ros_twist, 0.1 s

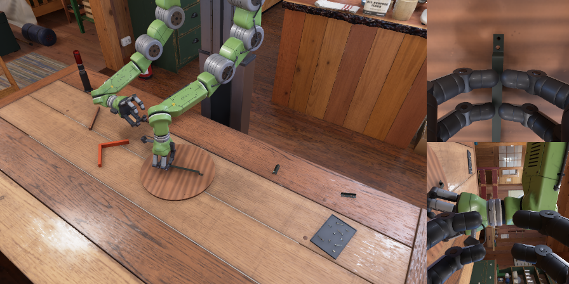R 452 -46 946, 1 100 1, 0 -1 100, 26, tips 18 -21 131, 18 21 131, -18 21 131, -18 -20 131. L 502 96 777, 4 -1 -100, -95 -30 -4, 1, tips 18 9 130, 18 -7 129, -18 -10 129, -18 9 129. Base. Camera 1108 758 1710, -61 -42 -68, -56 83 0

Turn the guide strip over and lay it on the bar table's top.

right_twist: {linear: {x: 0.000, y: 0.000, z: 0.000}, angular: {x: 0.00, y: 0.00, z: 0.00}}
right_gripper: {position: 0.026}
right_thumb: {thumb_x: 0.000, thumb_y: 0.000, thumb_z: 0.000}
right_index: {index_x: 0.000, index_y: 0.000, index_z: 0.000}
right_middle: {middle_x: 0.000, middle_y: 0.000, middle_z: 0.000}
right_ring: {ring_x: 0.000, ring_y: 0.000, ring_z: 0.000}
left_twist: {linear: {x: 0.000, y: 0.000, z: 0.000}, angular: {x: 0.00, y: 0.00, z: 0.00}}
left_gripper: {position: 0.000}
left_thumb: {thumb_x: 0.000, thumb_y: 0.000, thumb_z: 0.000}
left_index: {index_x: 0.000, index_y: 0.000, index_z: 0.000}
left_middle: {middle_x: 0.000, middle_y: 0.012, middle_z: -0.005}
left_ring: {ring_x: 0.000, ring_y: 0.000, ring_z: 0.000}
cmd_vel: {linear: {x: 0.000, y: 0.000}, angular: {z: 0.00}}
